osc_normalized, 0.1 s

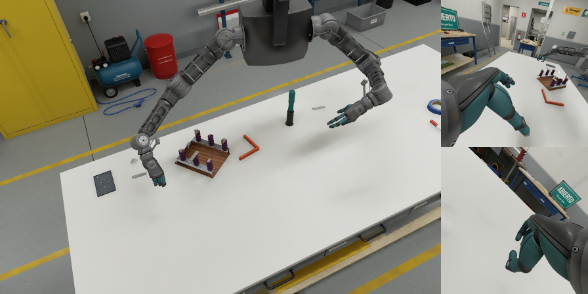R 529 -649 107, 11 -3 -99, 88 47 8, 15, tips 18 26 106, 17 69 108, 6 44 74, -10 40 66. L 408 208 267, -42 -57 -71, -76 64 -6, 96, tips 15 11 123, 24 -104 125, 6 -105 125, -10 -40 66. Base. Camera 1548 -366 1340, -70 1 -71, 10 99 -8

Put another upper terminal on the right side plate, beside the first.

[-0.087, -0.087, -0.032, -0.020, 0.003, -0.051, 0.69, 0.000, 0.000, 0.000, 0.000, 0.000, 0.000, 0.000, 0.000, 0.000, 0.000, 0.000, 0.000, 0.000, 0.000, 0.000, 0.000, 0.000, 0.000, -1.00, 0.000, 0.000, 0.000, 0.000, 0.000, 0.000, 0.000, 0.000, 0.000, 0.000, 0.000, 0.000, 0.000, 0.000, 0.000]
